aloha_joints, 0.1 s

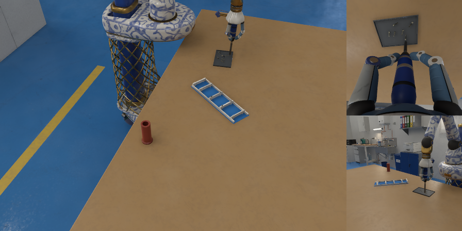R joints 10 27 10 119 -12 33 -53, 462 -23 128, 2 -3 -100, 48 88 -2, 21, tips 0 -18 145, 19 11 145, -13 8 145. Torso joints 543. Base. Camera 669 -1550 1056, -24 67 -71, 94 33 -1
[0.175, 0.475, 0.166, 2.079, -0.203, 0.576, -0.930, 0.15, 0.000, -0.018, 0.145, 0.019, 0.011, 0.145, -0.013, 0.008, 0.145, 0.543, 0.000, 0.000, 0.000]

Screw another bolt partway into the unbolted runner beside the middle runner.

[0.177, 0.467, 0.166, 2.094, -0.203, 0.568, -0.931, 0.13, -0.001, 0.011, 0.127, -0.015, -0.011, 0.118, 0.018, -0.010, 0.119, 0.543, 0.000, 0.000, 0.000]
